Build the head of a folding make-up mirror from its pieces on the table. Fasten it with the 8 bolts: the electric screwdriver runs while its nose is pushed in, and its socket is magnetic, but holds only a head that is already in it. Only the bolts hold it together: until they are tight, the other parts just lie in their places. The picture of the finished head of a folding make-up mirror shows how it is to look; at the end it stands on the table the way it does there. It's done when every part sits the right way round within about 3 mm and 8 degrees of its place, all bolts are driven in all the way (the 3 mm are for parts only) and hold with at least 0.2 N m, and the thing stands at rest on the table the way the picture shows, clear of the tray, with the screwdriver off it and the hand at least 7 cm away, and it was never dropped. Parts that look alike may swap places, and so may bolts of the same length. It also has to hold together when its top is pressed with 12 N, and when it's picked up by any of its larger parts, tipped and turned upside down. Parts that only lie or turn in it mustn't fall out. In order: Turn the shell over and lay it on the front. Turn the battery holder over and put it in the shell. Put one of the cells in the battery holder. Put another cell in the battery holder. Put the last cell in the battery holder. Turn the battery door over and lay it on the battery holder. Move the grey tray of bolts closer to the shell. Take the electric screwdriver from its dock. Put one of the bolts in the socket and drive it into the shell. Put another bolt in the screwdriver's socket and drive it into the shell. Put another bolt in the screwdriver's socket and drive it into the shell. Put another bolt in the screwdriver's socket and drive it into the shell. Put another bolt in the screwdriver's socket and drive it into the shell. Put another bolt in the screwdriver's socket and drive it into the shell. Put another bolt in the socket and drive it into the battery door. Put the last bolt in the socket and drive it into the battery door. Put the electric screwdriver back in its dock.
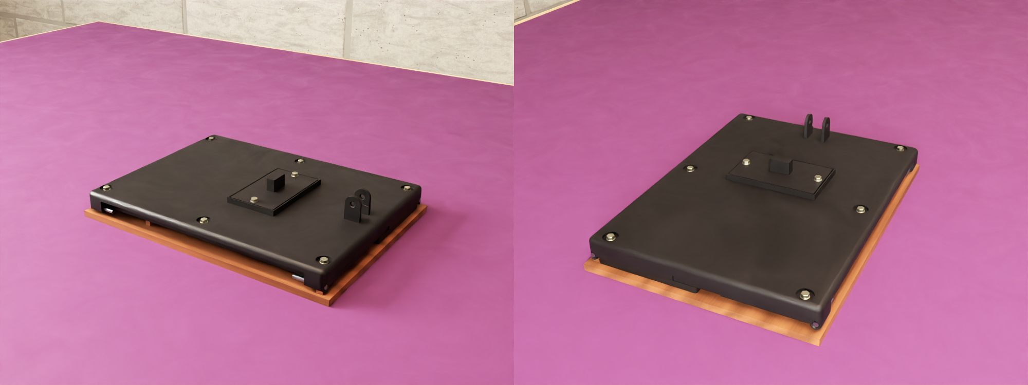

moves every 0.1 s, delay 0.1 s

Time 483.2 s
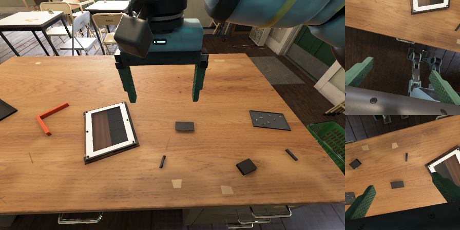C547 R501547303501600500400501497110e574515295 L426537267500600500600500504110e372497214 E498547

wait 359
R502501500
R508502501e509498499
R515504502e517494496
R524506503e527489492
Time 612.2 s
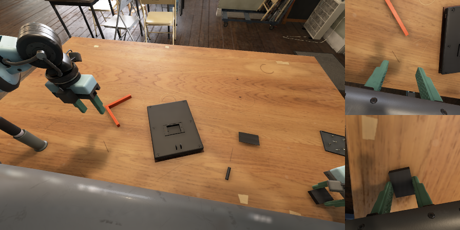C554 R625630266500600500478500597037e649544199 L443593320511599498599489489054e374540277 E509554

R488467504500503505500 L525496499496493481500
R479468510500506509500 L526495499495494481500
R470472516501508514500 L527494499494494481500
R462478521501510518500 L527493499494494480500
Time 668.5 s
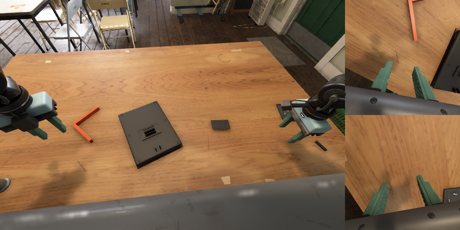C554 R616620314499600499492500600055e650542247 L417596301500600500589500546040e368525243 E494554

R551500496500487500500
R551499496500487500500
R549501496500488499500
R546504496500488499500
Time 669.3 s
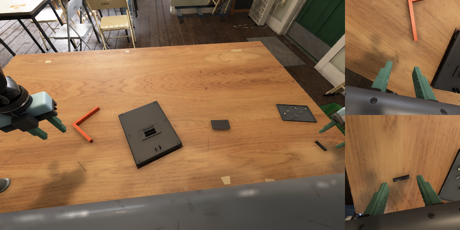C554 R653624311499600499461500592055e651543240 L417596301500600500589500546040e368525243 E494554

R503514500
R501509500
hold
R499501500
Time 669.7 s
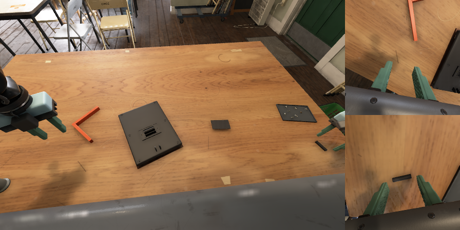C554 R654630311499600499461501592055e651543241 L417596301500600500589500546040e368525243 E494554

hold
hold
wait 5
R501502500
R502506500
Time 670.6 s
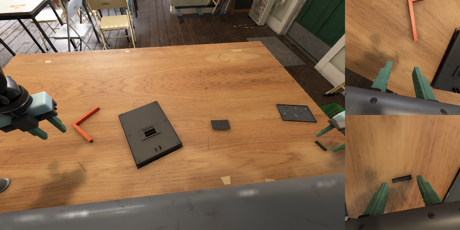C554 R654630311499600499461500592055e651543241 L417596301500600500589500546040e368525243 E494554

R502510499
R502513499
R502514500
R502512500
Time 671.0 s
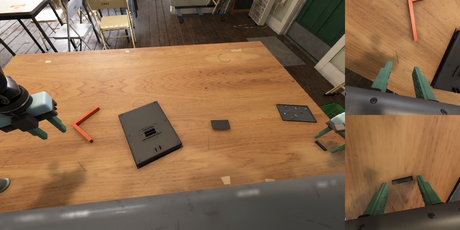C554 R655634311499600499461500592055e651544243 L417596301500600500589500546040e368525243 E494554

R500508500
hold
R500501500
R500500500500500500460
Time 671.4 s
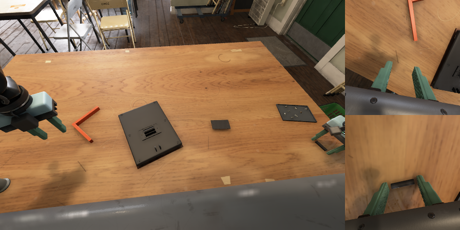C554 R655637311499600499461500592055e650544244 L417596301500600500589500546040e368525243 E494554

R500500500500499500460
R500500500500499500460
R500500500500500500490
R500500500500501500490
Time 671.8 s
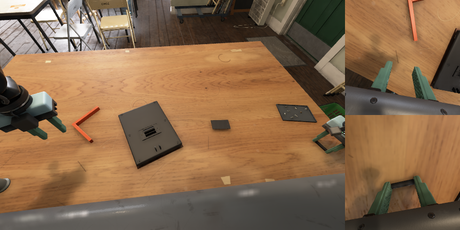C554 R655637311499600499460501592044e650544244 L417596301500600500589500546040e368525243 E494554

R500500500500500500490
hold
hold
hold
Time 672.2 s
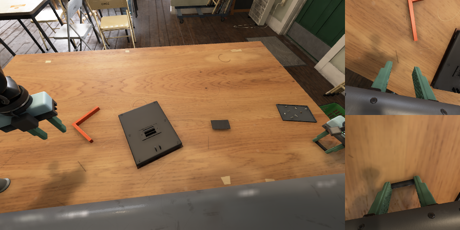C554 R655637311499600499460501592044e650544244 L417596301500600500589500546040e368525243 E494554

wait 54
R500498500
R500495500
R500490500
R500483500
R498475500500501500500
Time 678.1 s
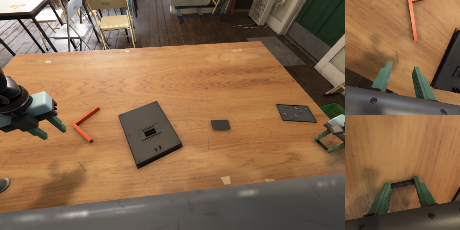C554 R655635311499600499460501592044e651544243 L417596301500600500589500546040e368525243 E494554

R494470500
R487470500500503500500
R478476501500506500500
R467484502499508500500
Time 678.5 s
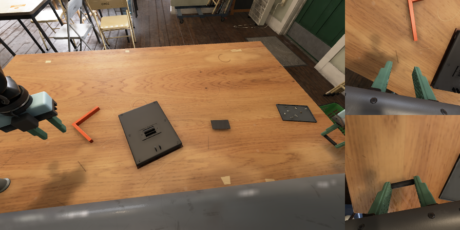C554 R651622311500600500464500593044e652542238 L417596301500600500589500546040e368525243 E494554

R458493502499510500500
R451498503500512500500
R450500503500512500500
R450500503500512501500
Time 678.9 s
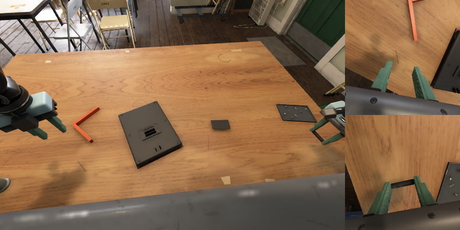C554 R632618312500600499479501598044e651542242 L417596301500600500589500546040e368525243 E494554

R450501503500513501500
R449502503500513500500
R448501503500512500500e491500529
R449500503500512501500
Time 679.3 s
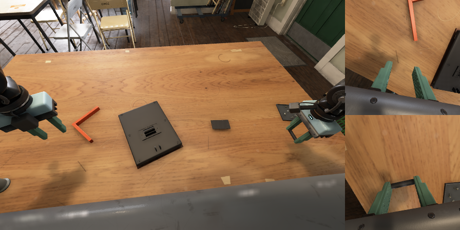C554 R610619313501600499498501600044e648543252 L417596301500600500589500546040e368524243 E494554

R451501504500513501500
R452503502499513500500e485502534
R451500503500512500500
R450498504501512500500
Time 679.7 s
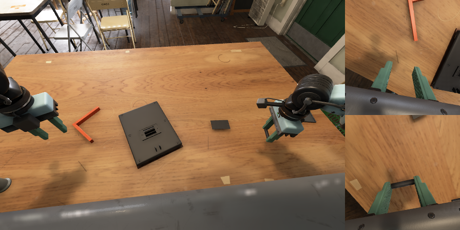C554 R588620314501600499517501599044e641544267 L417596301500600500589500546040e368525243 E494554

R451499503500513500500
R451500503500513501500e473502536
R450500504500512501500
R450499504500512500500
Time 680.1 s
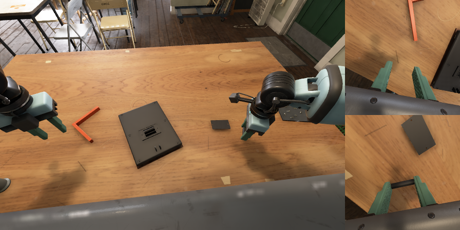C554 R566619315500600499536501593044e630545283 L417596301500600500589500546040e368525243 E494554

R450499503500512500500
R450501502500513500500
R450502502500513500500
R450502503500512500500e458504525
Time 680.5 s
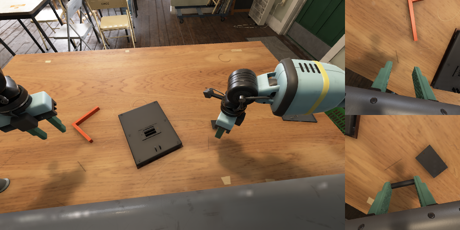C554 R544619317501600499553500585044e613548296 L417595301500600500589500546040e368524243 E494554

R449500504501512501500
R449499505501512501500
R450500503500512500500
R450499503500512500500
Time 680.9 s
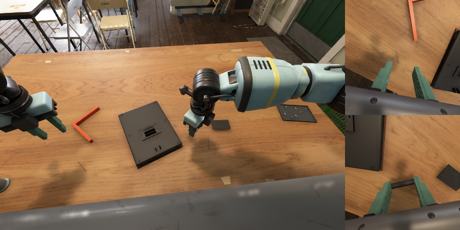C554 R521619319501600499568500574044e592550305 L417596301500600500589500546040e368525243 E494554

R451498503500512500500e453501510
R451499503500513500500
R452500503501512501500
R455504502501511501500
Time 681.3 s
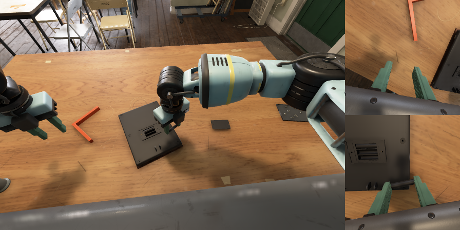C554 R499619320501600499581500559044e571552308 L417596301500600500589500546040e368525243 E494554

R461507502501510500500
R470511501500507500500
R481514501500504501500
R491514501501502501500
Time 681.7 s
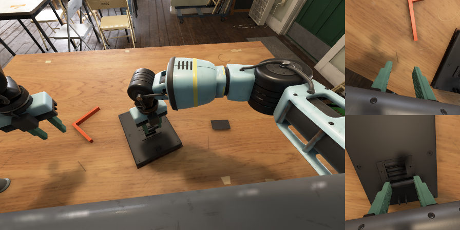C554 R484623320501600499588500548044e557556307 L417596301500600500589500546040e368525243 E494554

R497511501
R499508500500500500500
hold
hold
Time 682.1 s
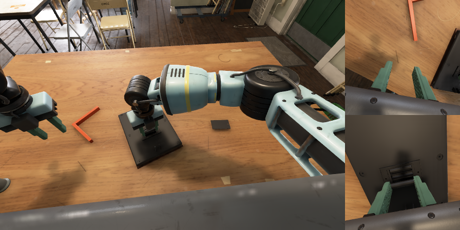C554 R482627321501600500588500547044e556558306 L417596301500600500589500546040e368525243 E494554

hold
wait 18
R501501500500501500500
R501504499
R501506499
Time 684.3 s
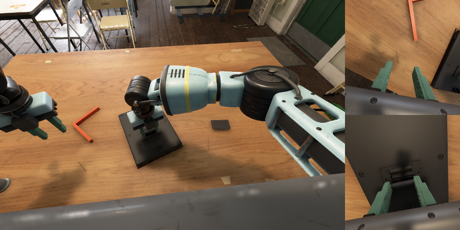C554 R482628321501600500589500546044e556558306 L417596301500600500589500546040e368525243 E494554

R501506499500501500500
R501505500
R501504500
hold
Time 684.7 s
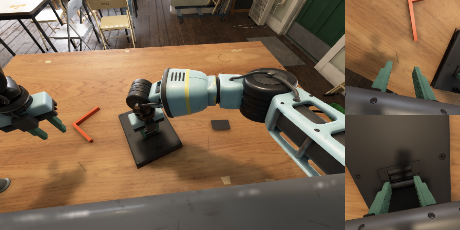C554 R483630320501600500589500546044e556559306 L417596301500600500589500546040e368525243 E494554

R501501500
R501501500
hold
R500501501
hold
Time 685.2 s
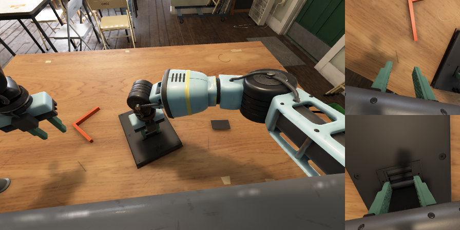C554 R483631320500600500589500546044e557559306 L417596301500600500589500546040e368525243 E494554

hold
hold
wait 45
R500500500500500500515
R500500500500500500506
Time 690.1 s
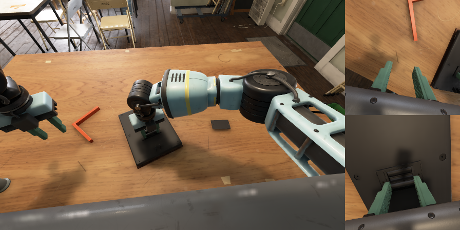C554 R483631321500600500589500546044e557559306 L417596301500600500589500546040e368525243 E494554

hold
hold
hold
R500499500
R500498500
